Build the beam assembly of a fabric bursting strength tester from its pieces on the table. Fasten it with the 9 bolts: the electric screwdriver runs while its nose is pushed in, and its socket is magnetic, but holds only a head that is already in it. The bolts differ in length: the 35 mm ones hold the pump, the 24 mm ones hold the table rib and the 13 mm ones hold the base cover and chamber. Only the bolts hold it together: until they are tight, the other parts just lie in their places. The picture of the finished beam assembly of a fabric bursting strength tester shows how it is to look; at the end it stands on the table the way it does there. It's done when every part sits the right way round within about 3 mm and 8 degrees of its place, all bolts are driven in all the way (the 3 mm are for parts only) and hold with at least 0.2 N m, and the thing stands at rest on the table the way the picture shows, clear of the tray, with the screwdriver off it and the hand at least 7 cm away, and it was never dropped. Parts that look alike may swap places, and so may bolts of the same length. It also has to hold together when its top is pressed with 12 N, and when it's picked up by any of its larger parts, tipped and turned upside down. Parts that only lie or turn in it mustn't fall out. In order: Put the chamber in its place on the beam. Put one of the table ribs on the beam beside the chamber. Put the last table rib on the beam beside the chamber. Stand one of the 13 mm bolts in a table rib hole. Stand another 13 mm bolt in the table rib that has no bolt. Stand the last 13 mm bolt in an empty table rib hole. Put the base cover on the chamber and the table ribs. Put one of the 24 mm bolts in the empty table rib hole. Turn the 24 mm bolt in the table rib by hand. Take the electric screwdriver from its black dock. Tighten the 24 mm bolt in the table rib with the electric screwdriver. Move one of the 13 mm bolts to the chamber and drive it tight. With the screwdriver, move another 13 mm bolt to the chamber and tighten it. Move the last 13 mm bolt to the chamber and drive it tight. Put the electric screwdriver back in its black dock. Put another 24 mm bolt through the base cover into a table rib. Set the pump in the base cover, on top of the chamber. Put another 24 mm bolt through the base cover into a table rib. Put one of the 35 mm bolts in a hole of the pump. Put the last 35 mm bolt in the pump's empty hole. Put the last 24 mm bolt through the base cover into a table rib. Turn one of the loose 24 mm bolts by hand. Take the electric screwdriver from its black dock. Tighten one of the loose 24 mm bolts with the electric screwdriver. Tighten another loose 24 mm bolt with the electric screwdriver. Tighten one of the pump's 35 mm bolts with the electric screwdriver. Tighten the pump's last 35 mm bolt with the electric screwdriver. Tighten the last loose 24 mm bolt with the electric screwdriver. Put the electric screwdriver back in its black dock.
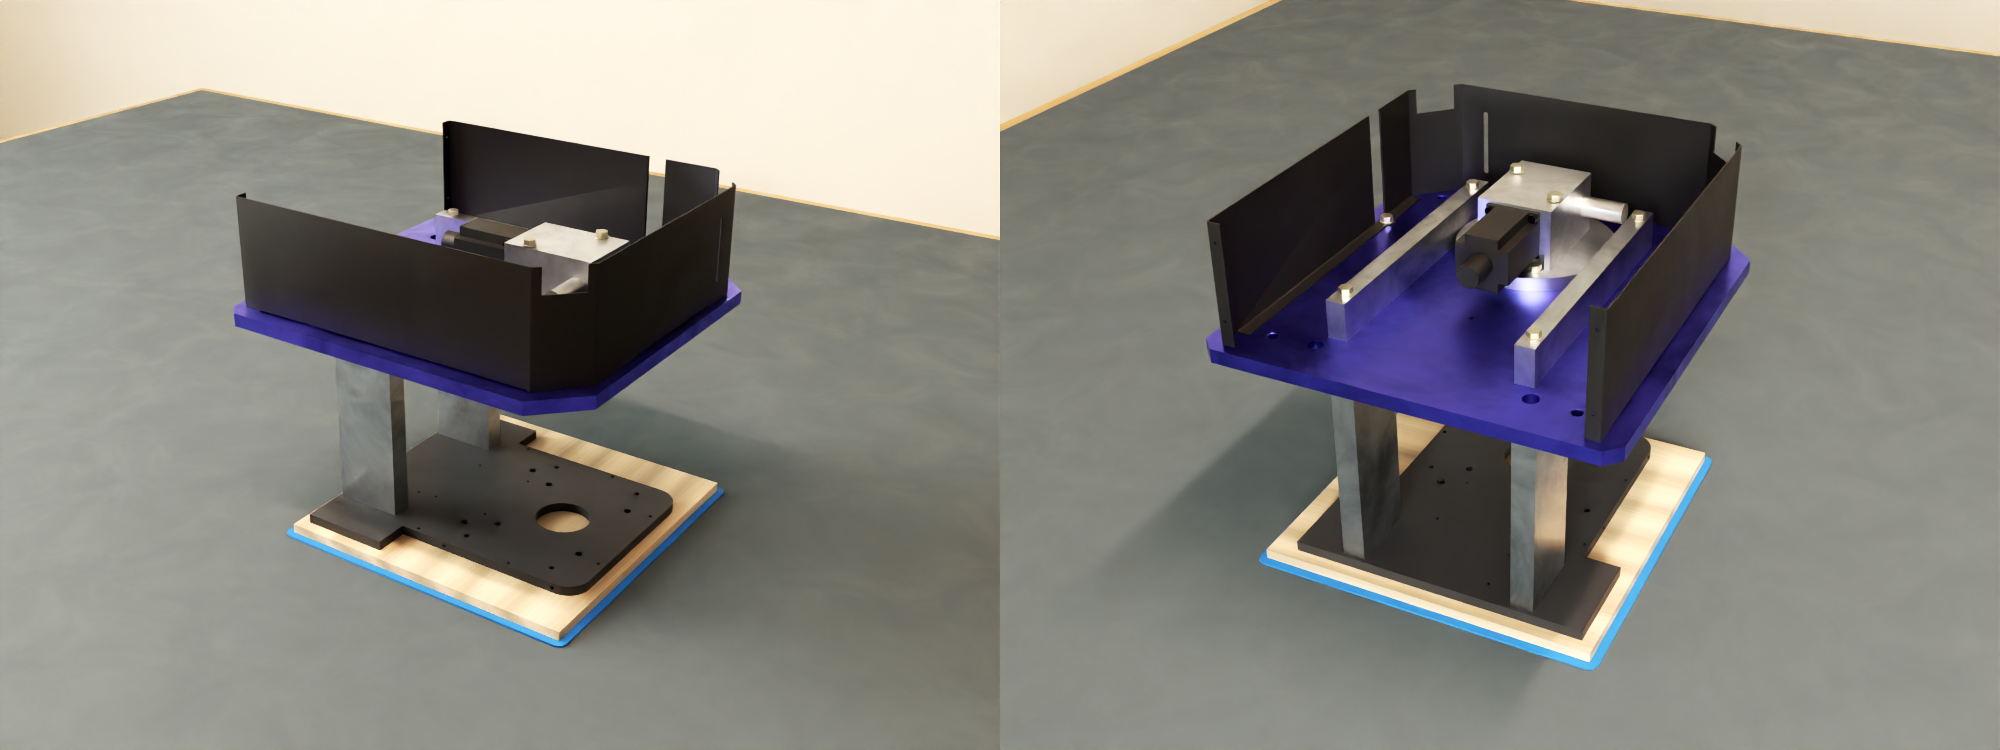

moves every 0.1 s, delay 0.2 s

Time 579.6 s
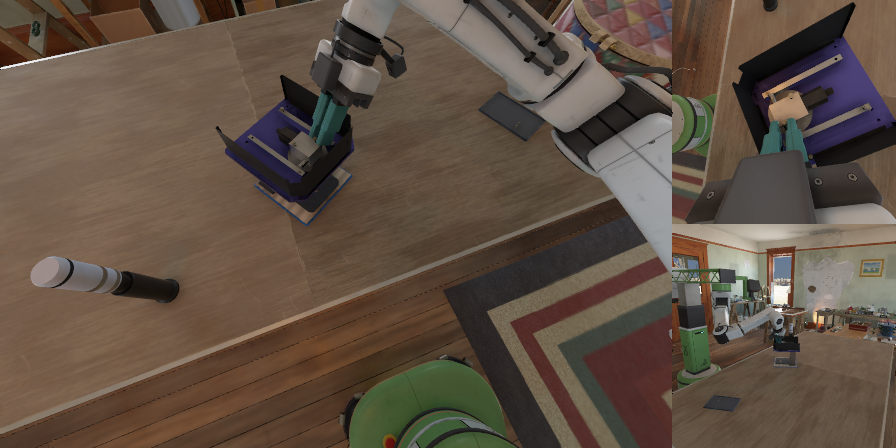C568 R491581324462585463441509580011e586555306 E480568

hold
hold
hold
hold
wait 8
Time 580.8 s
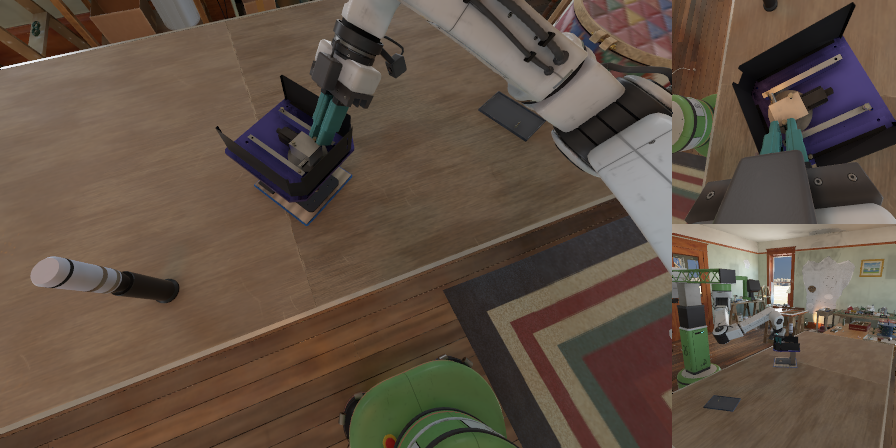C568 R491581324462585463441509580011e586555306 E480568

hold
hold
hold
hold
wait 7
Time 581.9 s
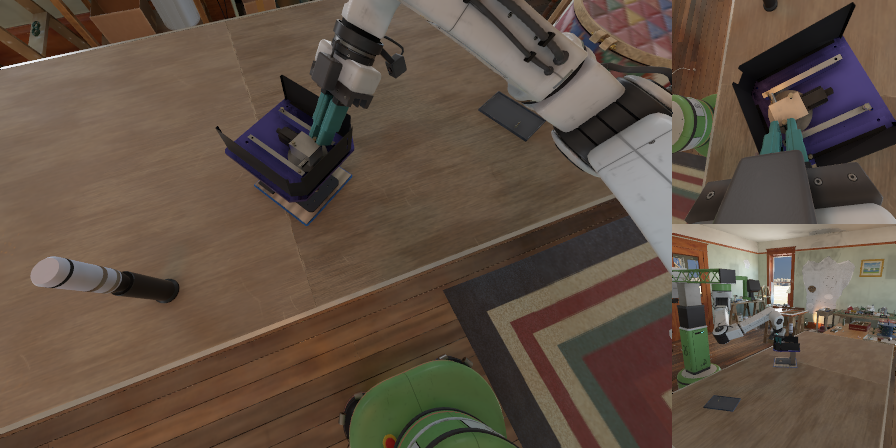C568 R491581324462585463441509580011e586555306 E480568

hold
hold
hold
hold
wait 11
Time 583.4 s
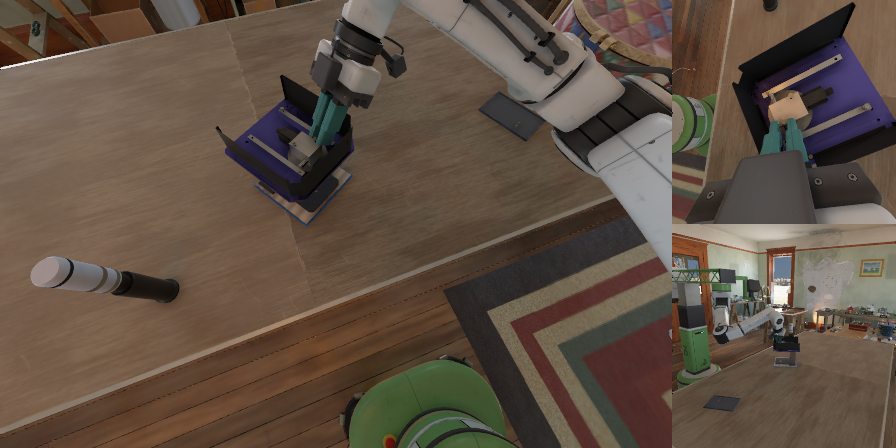C568 R491581324462585463441509580011e586555306 E480568

hold
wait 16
R500499500
R500494500
R501487501
